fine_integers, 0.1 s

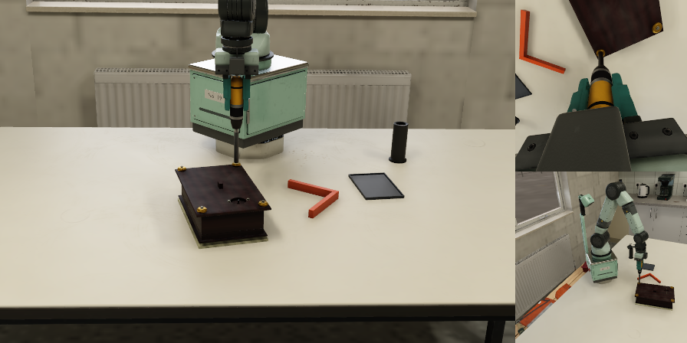R 210 -271 229, 1 0 -100, -71 -70 0, 30. Camera 1315 -1418 710, -62 69 -38, 74 68 2
21026,-27136,22872,28959,-12170,143,2994

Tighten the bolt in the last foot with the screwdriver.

20958,-27107,22512,28951,-12186,133,4
